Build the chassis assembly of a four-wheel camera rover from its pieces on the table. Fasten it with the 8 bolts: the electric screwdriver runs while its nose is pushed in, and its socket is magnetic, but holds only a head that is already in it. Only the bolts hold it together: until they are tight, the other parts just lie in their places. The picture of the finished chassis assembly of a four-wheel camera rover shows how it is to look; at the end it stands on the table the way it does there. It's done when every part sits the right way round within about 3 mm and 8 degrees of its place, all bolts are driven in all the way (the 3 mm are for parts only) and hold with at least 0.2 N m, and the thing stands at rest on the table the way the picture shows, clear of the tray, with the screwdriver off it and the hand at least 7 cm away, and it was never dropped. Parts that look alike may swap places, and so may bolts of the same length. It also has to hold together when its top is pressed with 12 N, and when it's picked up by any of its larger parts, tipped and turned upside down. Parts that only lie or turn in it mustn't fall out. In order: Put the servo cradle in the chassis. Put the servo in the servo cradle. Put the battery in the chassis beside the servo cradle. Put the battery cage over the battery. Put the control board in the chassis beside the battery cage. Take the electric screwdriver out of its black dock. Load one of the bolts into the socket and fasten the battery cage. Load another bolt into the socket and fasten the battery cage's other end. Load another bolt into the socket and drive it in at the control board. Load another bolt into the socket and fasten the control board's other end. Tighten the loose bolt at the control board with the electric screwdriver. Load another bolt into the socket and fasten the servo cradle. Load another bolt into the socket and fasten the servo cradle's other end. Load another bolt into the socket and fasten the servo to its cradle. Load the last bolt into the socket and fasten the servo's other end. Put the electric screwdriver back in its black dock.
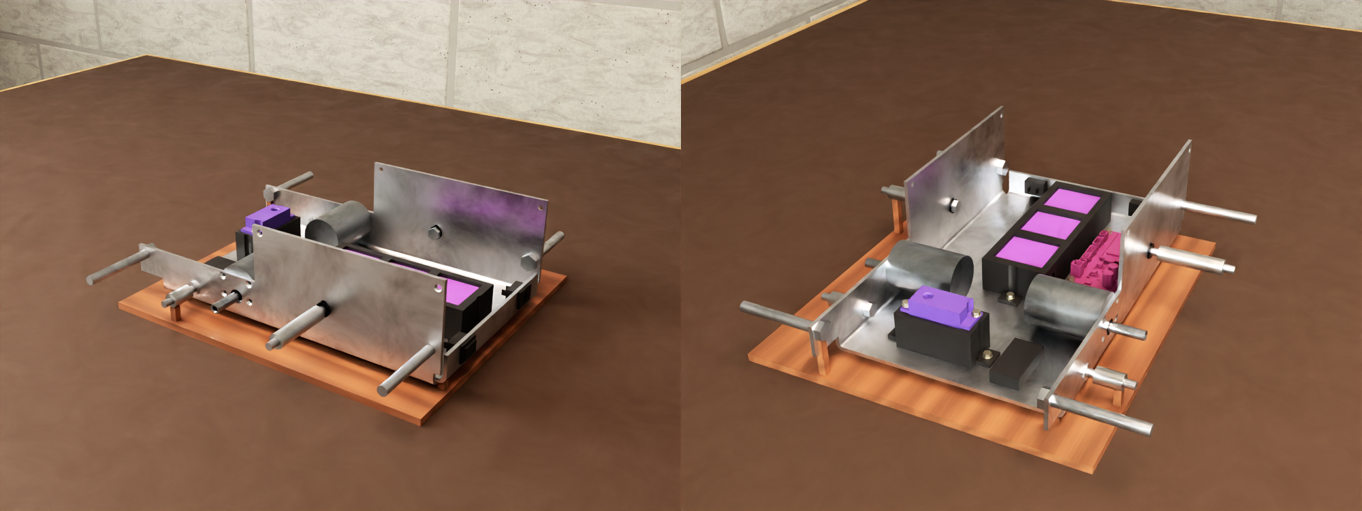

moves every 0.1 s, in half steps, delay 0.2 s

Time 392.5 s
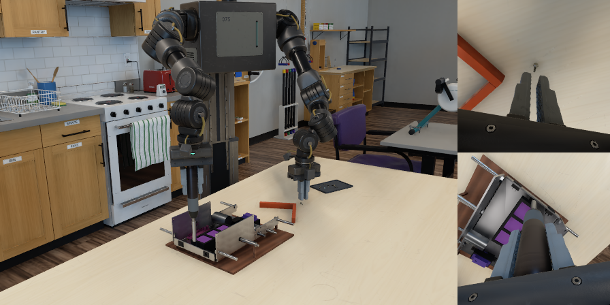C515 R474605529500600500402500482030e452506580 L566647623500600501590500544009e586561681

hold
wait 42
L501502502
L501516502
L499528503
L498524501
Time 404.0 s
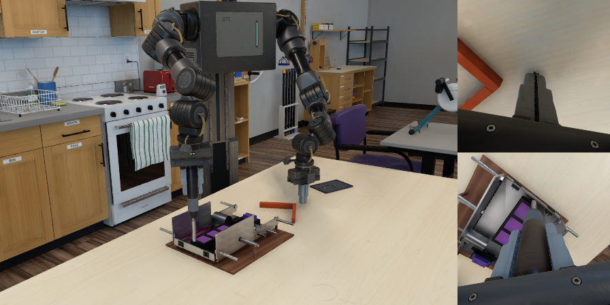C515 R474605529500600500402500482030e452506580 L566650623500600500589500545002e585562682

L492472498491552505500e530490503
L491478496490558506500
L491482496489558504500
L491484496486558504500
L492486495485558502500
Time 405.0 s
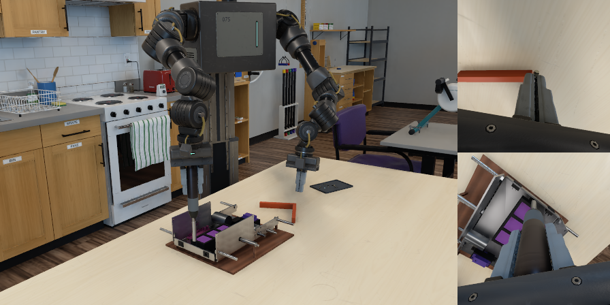C515 R474605529500600500402500482030e452506580 L562639621487598484587503450002e599559686

L491490496479556496500
L491492496478556494500
L491492496478556494500
L491492496477556493500
L491492496476554491500e525484503
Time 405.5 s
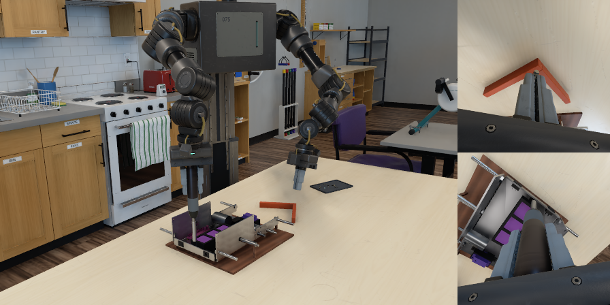C515 R474605529500600500402500482030e452506580 L559636620480595475550488414002e605557688

L491492496476554491500
L492492498476554491500
L492492498475552489500
L491494496472552489500
L492492495471552487500
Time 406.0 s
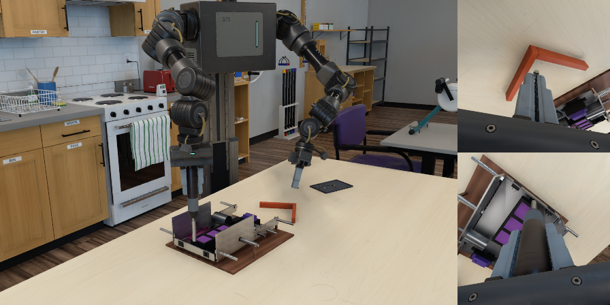C515 R474605529500600500402500482030e452506580 L557634618472590467501466406002e611553689

L492492495472552484500
L491492496472550484500
L492494495470548485500
L492494495469548483500
L491494496469548483500
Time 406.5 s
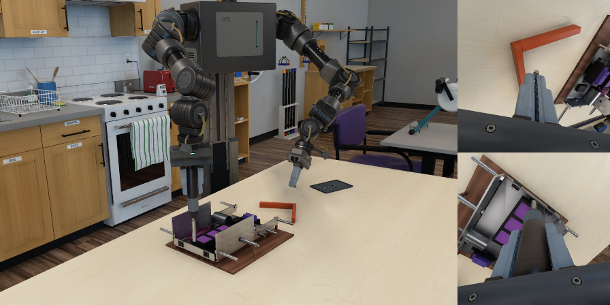C515 R474605529500600500402500482030e452506580 L554633617466585459455447428002e616550690

L490494499468548482500
L492494498467548480500
L492494495467546480500
L492494495467544480500
L492494498466544478500e506488494
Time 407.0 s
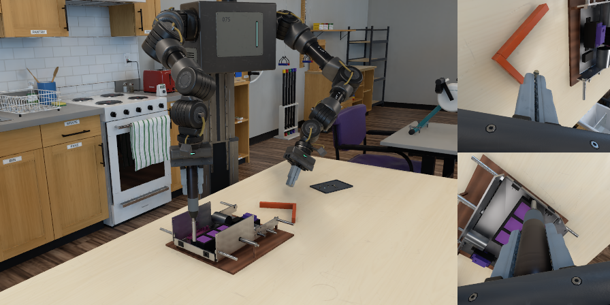C515 R474605529500600500402500482030e452506580 L552631616460578452422443473002e618548691

L492494498465544477500
L491492496462542476500
L492492498462540476500
L493492497465538477500
L493494497465536477500
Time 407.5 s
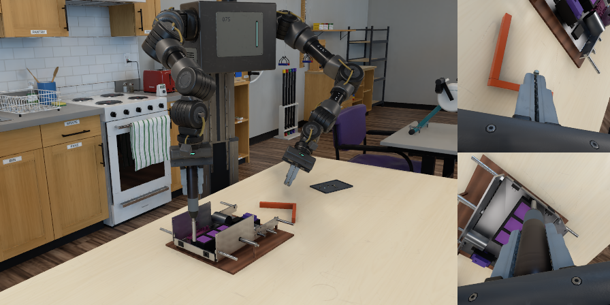C515 R474605529500600500402500482030e452506580 L550630614454570445411460523002e619545689

L492496498469532479500
L493498497473526481500
L496496498477522486500
L496496500483518487500
L497498502487512489500
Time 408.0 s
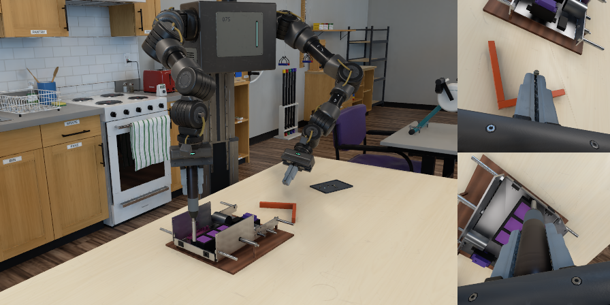C515 R474605529500600500402500482030e452506580 L548628613450563440418489556002e619545688

L497498499490508494500
hold
L501498502499502498500
L499500503
hold
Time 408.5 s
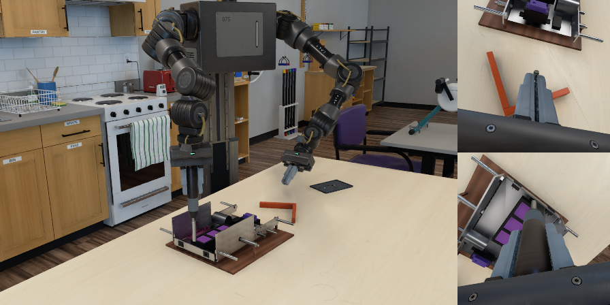C515 R474605529500600500402500482030e452506580 L548628613449560439423499564002e619545688

hold
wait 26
R499490503
R499478503
R500460500
R497444499
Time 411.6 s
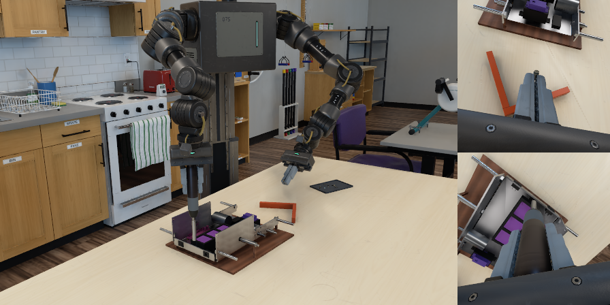C515 R474604530500600500402500482030e452506580 L547628613449560439423500564002e619545688

R505430504
R514422515502500499500
R528430532505500497500
R544454551509500495500
R552478564509500492500
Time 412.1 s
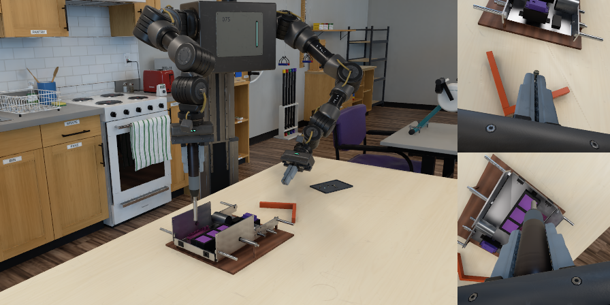C515 R476588531501600501402501483030e446495579 L547628613449560439423500564002e619545688

R554492568509500492500
R554496568509500492500
R555498565511500491500 L500498500
R557498564511500491500
R557500564510500494500
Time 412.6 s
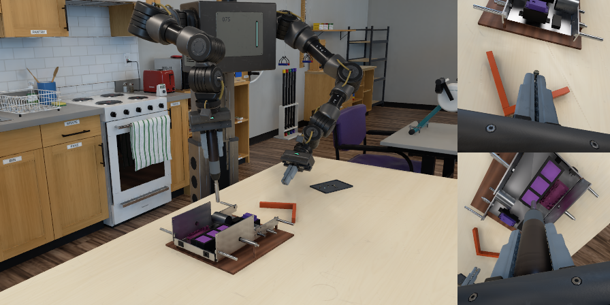C515 R489584546506600508402508483030e442491579 L547628613449560439423500564002e619545688

R556500567510500494500e512506500
R556500567509500492500 Le500496496
R557498568509500492500
R559498567509500492500
R557504568511500491500
